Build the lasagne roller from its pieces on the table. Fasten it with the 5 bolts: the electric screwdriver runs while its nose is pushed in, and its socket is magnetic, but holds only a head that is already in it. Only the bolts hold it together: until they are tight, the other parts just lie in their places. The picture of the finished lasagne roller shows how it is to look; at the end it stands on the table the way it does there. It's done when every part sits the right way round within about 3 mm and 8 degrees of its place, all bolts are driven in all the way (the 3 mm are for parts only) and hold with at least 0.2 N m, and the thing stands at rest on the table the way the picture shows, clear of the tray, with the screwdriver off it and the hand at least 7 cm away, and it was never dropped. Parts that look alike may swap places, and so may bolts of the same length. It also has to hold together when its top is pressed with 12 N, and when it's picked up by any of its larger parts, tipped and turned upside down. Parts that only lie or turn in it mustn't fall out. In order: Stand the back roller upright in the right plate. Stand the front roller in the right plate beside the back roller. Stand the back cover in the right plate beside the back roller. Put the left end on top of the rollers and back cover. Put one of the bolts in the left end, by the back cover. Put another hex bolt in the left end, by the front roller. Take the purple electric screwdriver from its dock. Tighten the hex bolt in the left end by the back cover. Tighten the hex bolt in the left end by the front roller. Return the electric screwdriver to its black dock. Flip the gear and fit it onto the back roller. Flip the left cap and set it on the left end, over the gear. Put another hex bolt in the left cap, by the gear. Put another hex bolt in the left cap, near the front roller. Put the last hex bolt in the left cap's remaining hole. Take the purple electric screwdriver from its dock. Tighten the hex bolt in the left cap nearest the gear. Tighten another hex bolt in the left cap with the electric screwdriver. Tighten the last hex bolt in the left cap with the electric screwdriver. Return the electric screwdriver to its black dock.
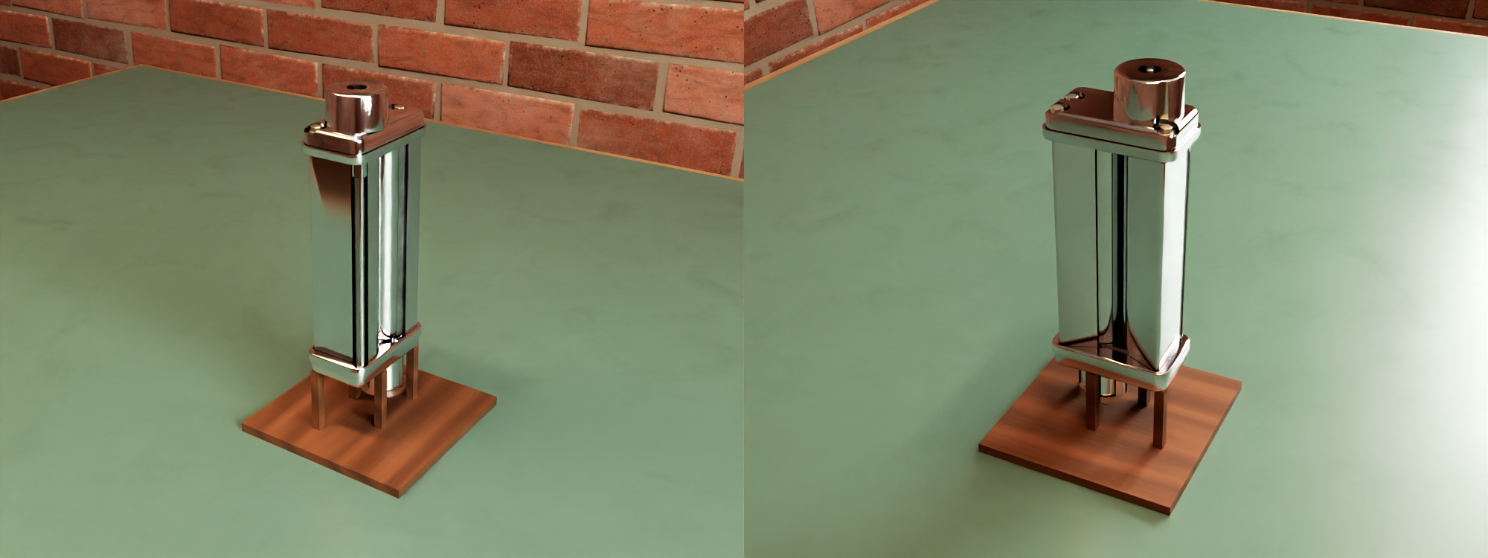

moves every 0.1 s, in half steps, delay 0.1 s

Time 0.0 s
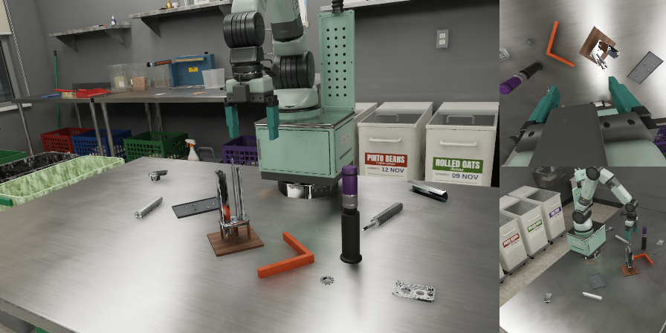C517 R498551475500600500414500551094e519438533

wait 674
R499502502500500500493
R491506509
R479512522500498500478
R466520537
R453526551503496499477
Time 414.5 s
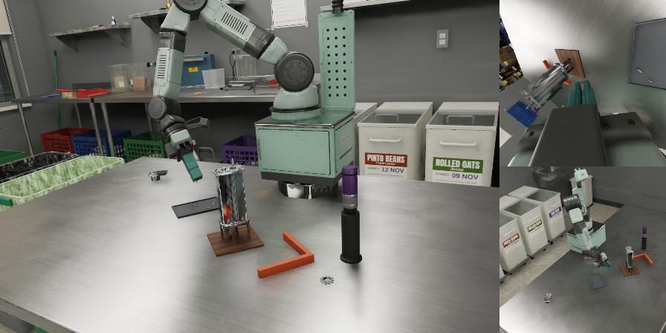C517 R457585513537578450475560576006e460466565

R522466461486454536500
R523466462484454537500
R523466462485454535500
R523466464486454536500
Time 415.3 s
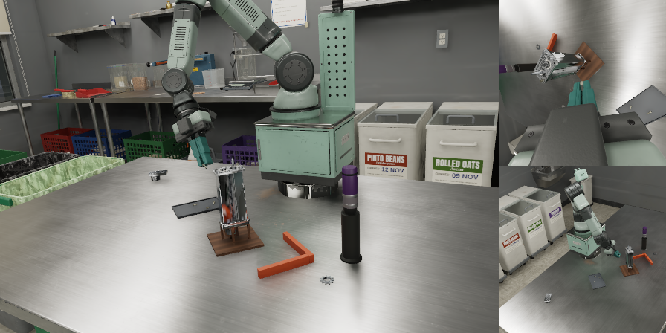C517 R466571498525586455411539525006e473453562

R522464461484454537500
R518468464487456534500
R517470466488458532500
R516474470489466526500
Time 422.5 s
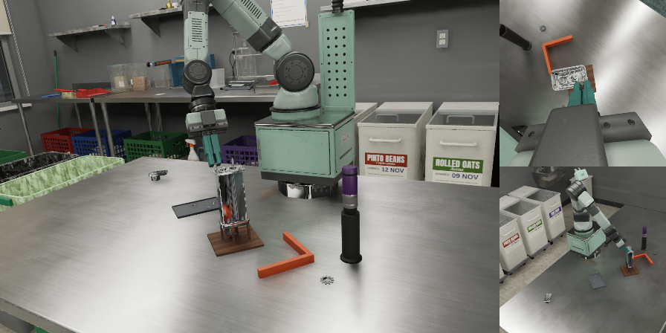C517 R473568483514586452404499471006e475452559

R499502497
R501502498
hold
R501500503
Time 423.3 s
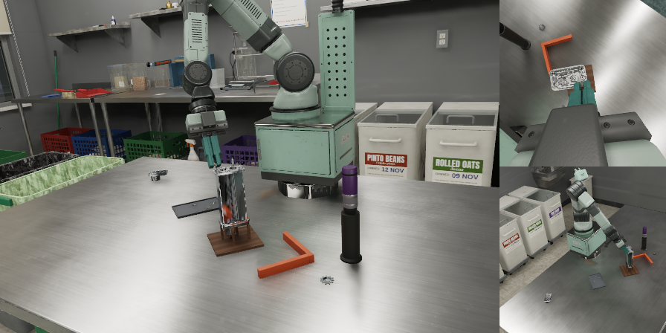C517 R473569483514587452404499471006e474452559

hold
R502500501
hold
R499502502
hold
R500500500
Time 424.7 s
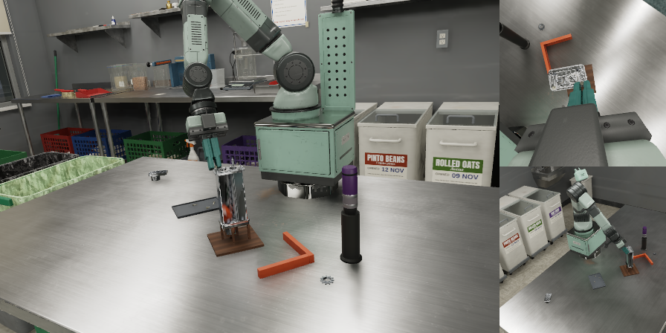C517 R473570483514587452404499471006e473453558

R500502500
hold
hold
hold
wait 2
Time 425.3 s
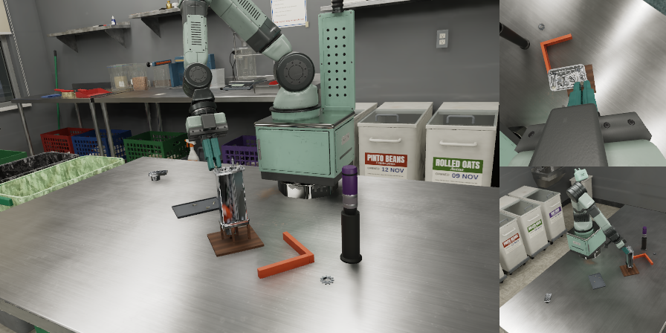C517 R473570483514586452404499471006e473453558

hold
hold
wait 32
R500502500500500500514
R500502500500500500504
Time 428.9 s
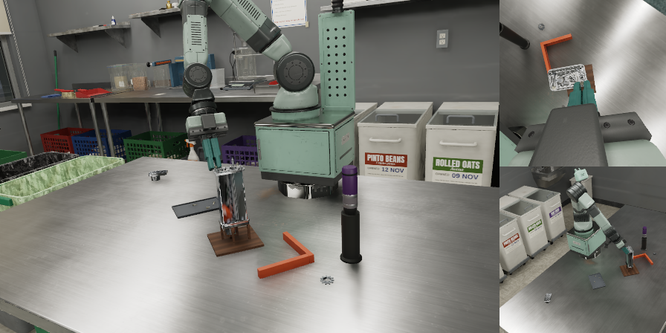C517 R473570483514586452404499471006e473453558

hold
hold
hold
hold
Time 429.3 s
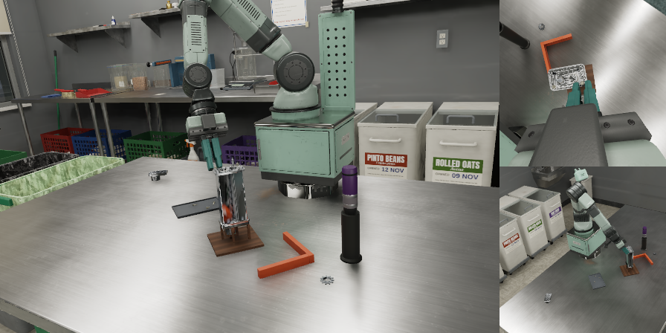C517 R473570483514586452404499470010e473453559

hold
hold
hold
hold
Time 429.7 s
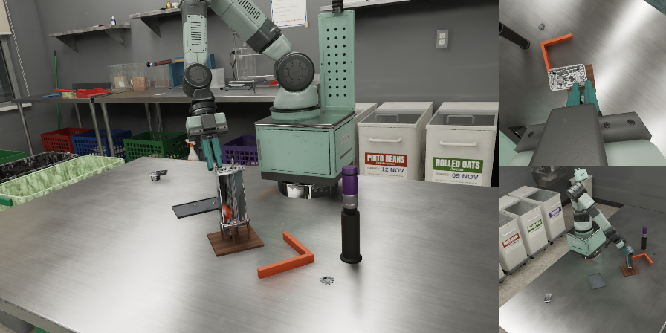C517 R473570483514586452404499470010e473453558

hold
hold
hold
hold
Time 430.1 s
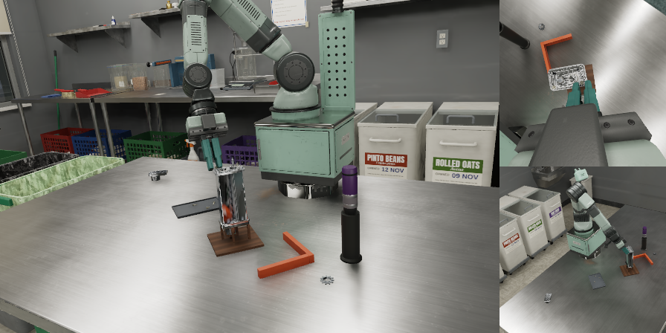C517 R473570483514586452404499470010e473453558

hold
hold
hold
hold
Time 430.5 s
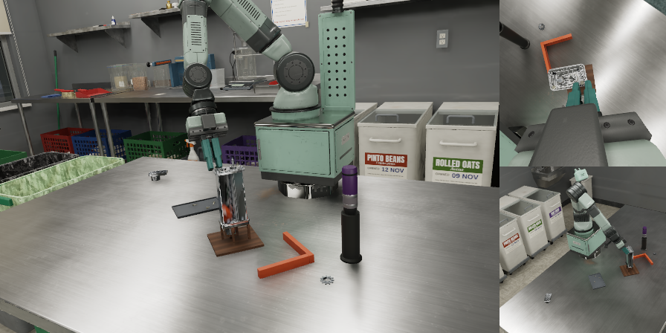C517 R473570483514586452404499470010e473453558

hold
hold
hold
hold
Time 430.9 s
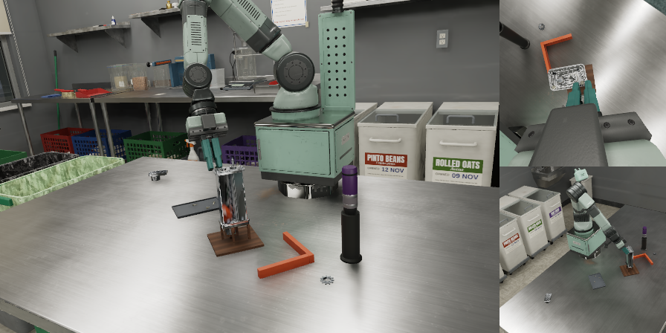C517 R473570483514586452404499470010e473453558

hold
hold
hold
hold
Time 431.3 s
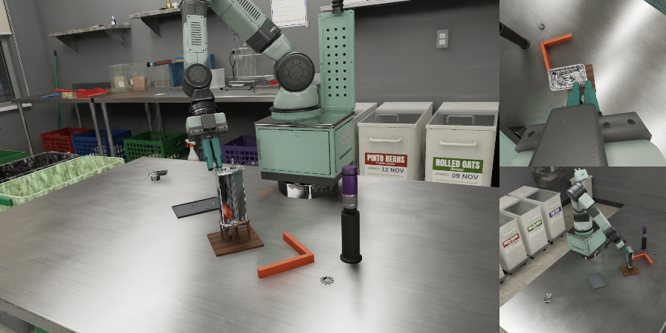C517 R473570483514586452404499470010e473453558

hold
hold
hold
hold
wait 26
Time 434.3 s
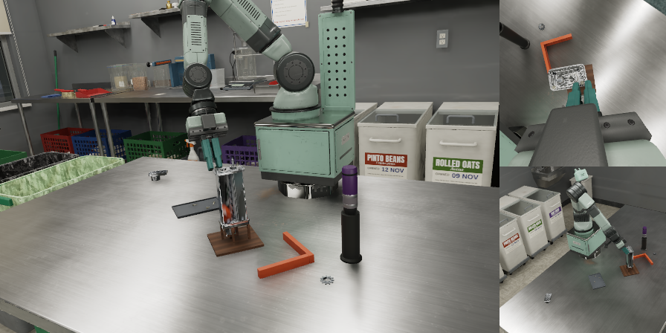C517 R473570483514586452404499470010e473453558

hold
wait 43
R500496500
R499486502
R500472504
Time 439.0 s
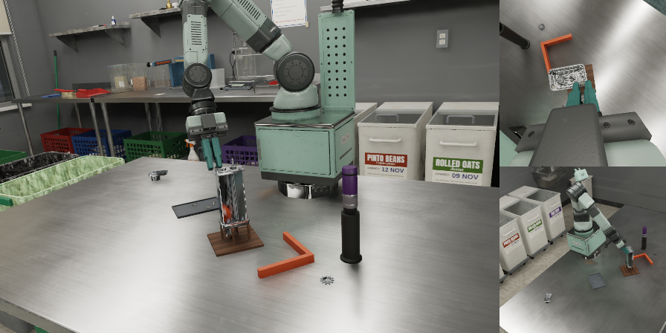C517 R473570483514586452404499470010e473453559

R501462507502498501500
R509464504502498501508
R524474495504496502500
R542486484507494503521
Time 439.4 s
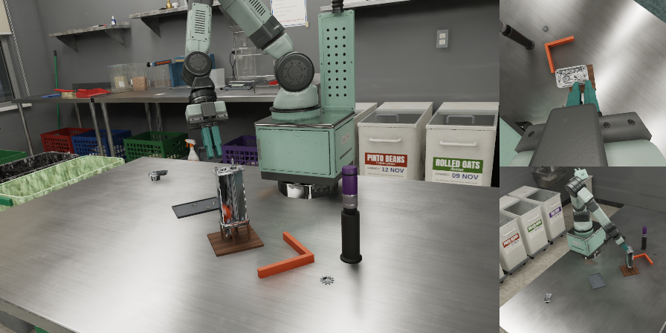C517 R474563484514587453405499470014e479448560

R563492471513492506500
R578494462515490507515
R586492455516488507500
R589490452516488509500
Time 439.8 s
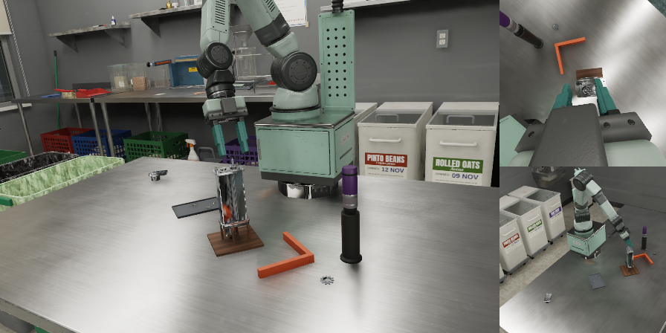C517 R488561478513591461407498464046e491443550

R593488449517488510500
R594490452518488508500
R598490452518488508500
R598488452516488507500
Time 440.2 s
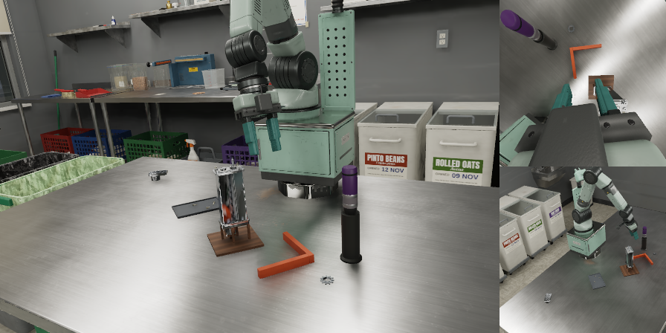C517 R507559468510596475411498455046e508440536

R595488455516488509500
R594488456517488510500
R594488456518488508500
R589488457516488507500
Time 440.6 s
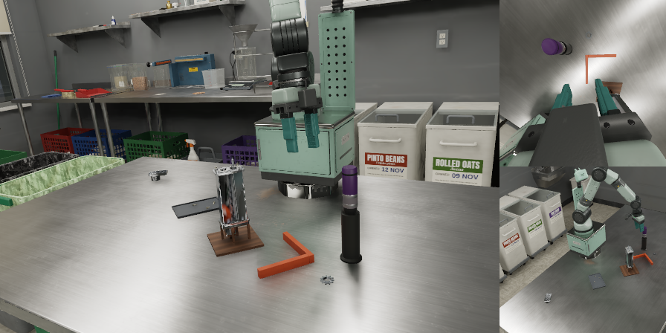C517 R527556458505599487415498448046e521441526

R583490460515490507500
R567496468511492505500
R553506475509492504500
R539520482505494502500
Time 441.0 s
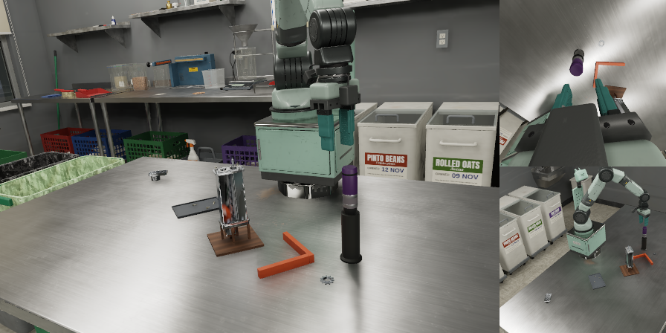C517 R542555450501600497419499442046e529446517

R523536488504498502500
R509542495
R503534497
R502522501
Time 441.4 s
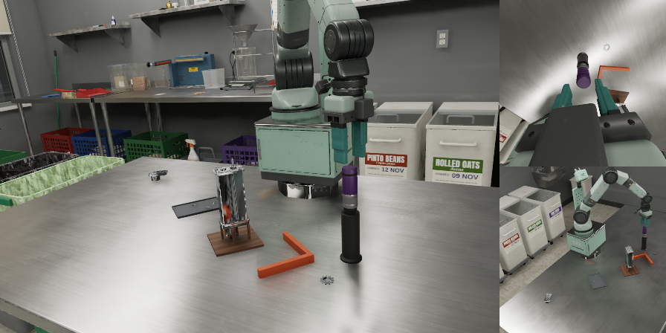C517 R547562448500600500420500440046e532451510

R500508500
R500502500500498500500
hold
hold
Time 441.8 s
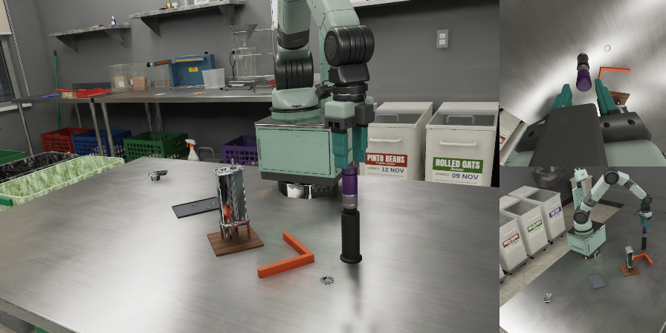C517 R547563448500600500420500440046e532452508

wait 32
R500502500
R497512501
R497526503
R497542501
R500550500
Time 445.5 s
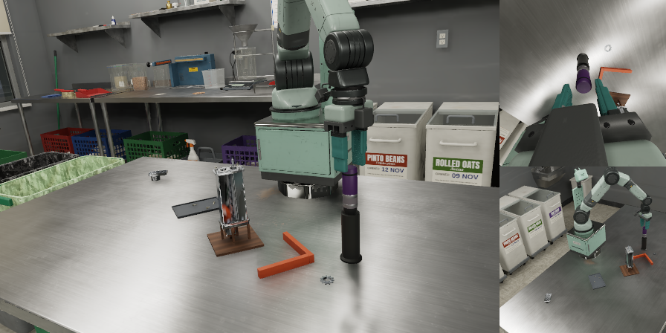C517 R546566448500600500420500440046e532453507

R498554499
R498548499
R498536499
R501528498
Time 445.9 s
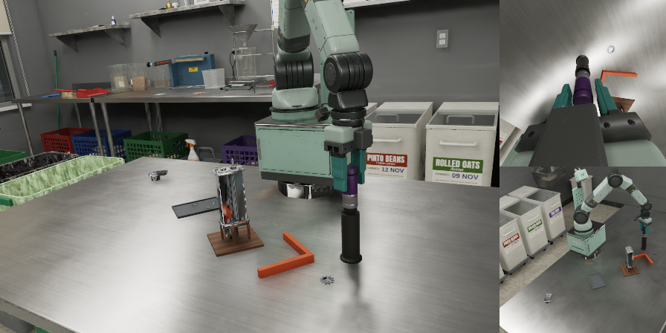C517 R546577448500600500420500440046e532458502

R501518498
R500512500
R498506499
R500504500
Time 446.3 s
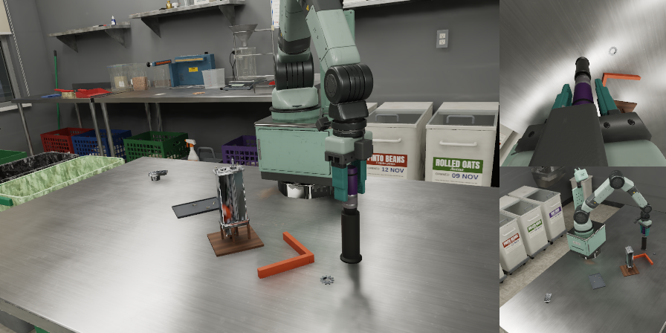C517 R546581448500600500420500440046e532460499

hold
hold
R500500500500500500460
R500500500500500500460
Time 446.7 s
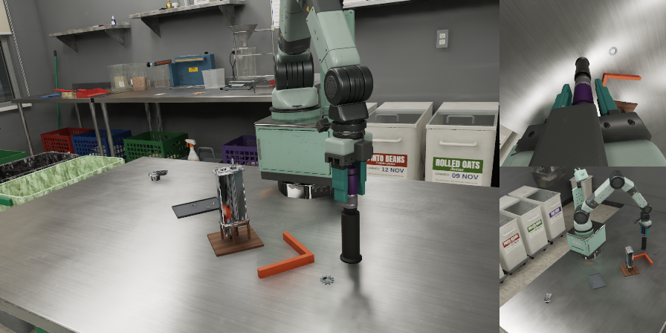C517 R546582448500600500420500440046e533460499

R500500500500500500460
R498500499500502500468
hold
R498500499500500500500
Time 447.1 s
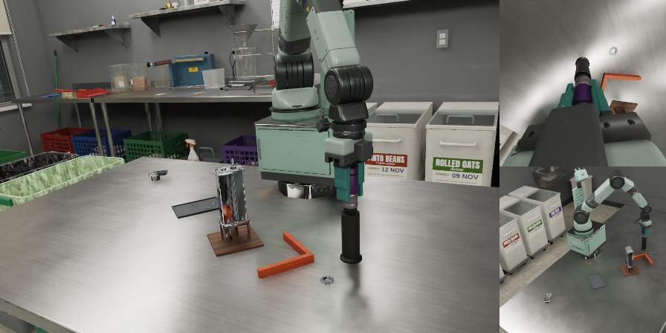C517 R546582448500600500420500440032e533460499

hold
hold
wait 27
R500494500
R497482501
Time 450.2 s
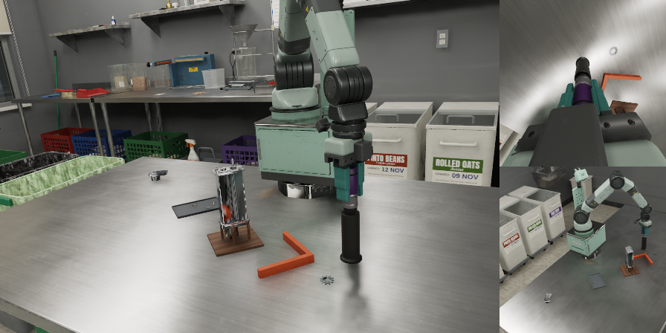C517 R546581448500600500420500440032e532461499

R499464502
R500446500
R502430501
R502416501
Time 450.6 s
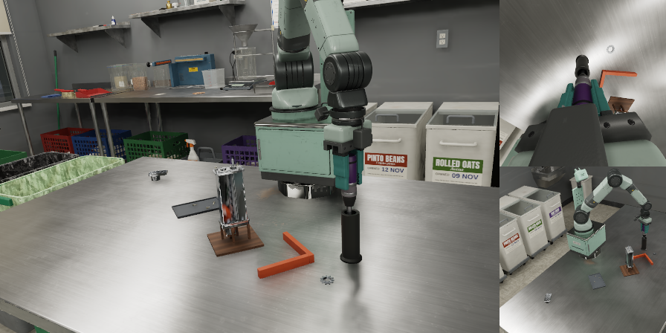C517 R546573448500600500420500440032e532457503

R502410501
R498410499
R495420502
R493432506
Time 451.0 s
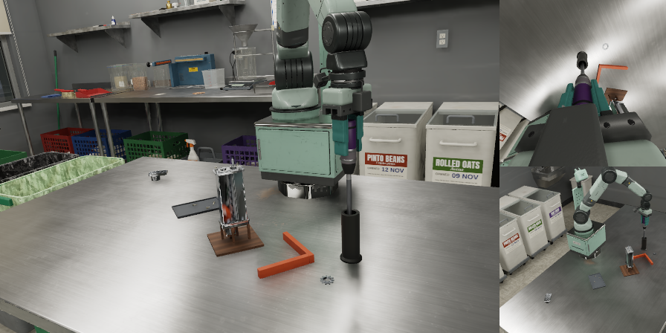C517 R546555448500600500420500440032e531449512

R481444513
R462456522
R442464531
R426466539
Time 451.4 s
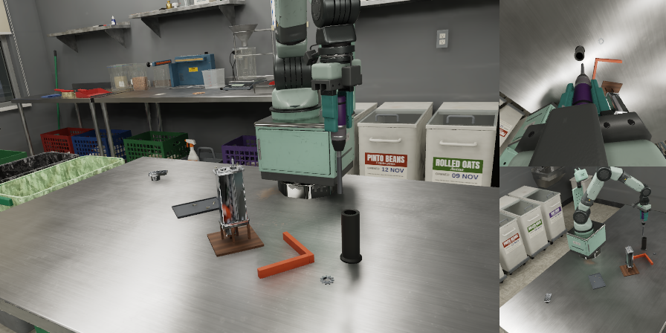C517 R540544452500600500420500440032e529444520

R418466547
R416466550
R415466554
R412466555
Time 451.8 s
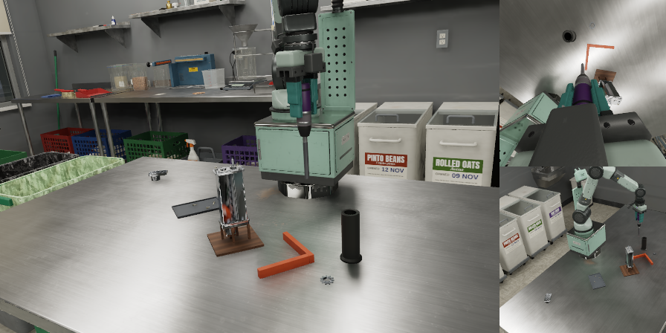C517 R523537462500600500420500440032e525438531

R412466555
R417466555
R417468553
R419470549
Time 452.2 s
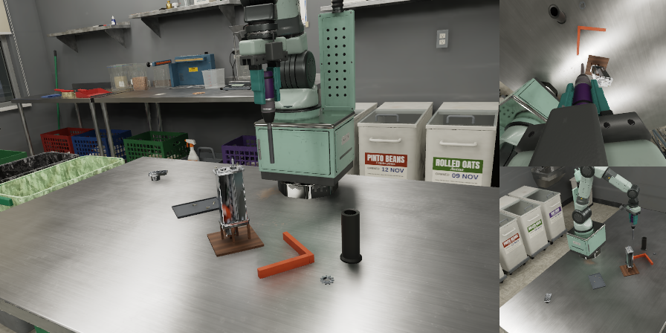C517 R505530474500600500420500440032e523435543

R426472544
R438476536
R452482529
R463490523
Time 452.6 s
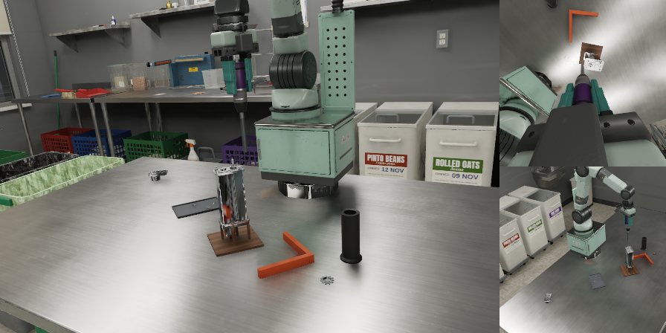C517 R491525482500600500420500440032e523433549

R476504515
R486520507
R495528502
R500524500
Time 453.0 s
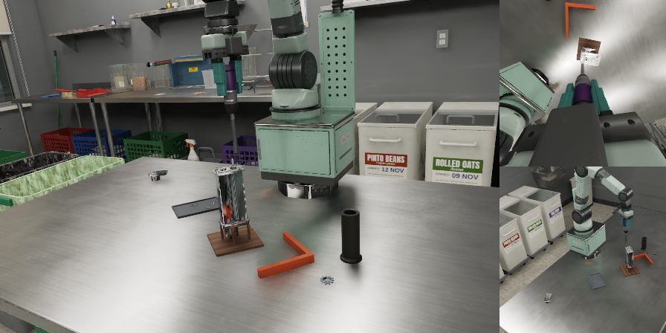C517 R486527485500600500420500440032e522433550

R502518501
R500510500
R500506500
hold
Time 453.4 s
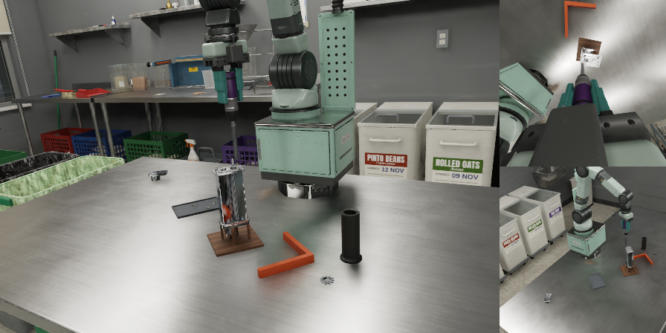C517 R486531485500600500420500440032e521434548

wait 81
R500500500
R500504500
R500508500
R500508500
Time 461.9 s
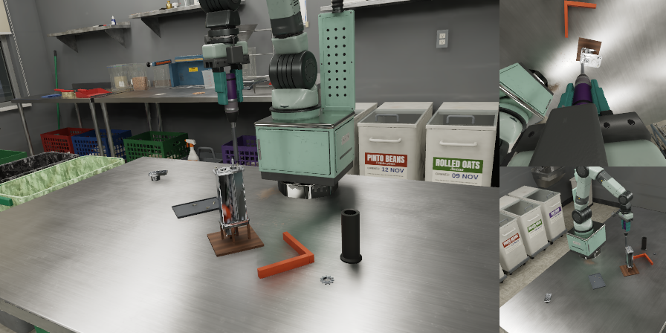C517 R486532485500600500420500440032e520434548

R500508500
R500508500
R500508500
R500510500
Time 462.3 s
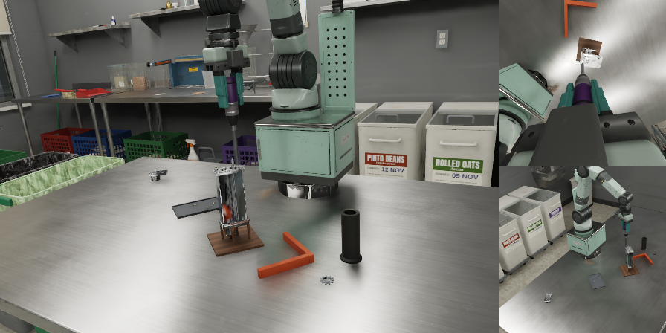C517 R487534485500600500420500440032e520434547

hold
R500504500
hold
R500506500
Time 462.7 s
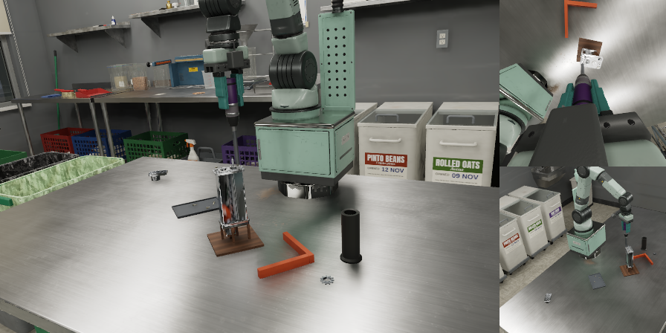C517 R487534485500600500420500440032e520434547

R500506500
R500506500
hold
R500506500
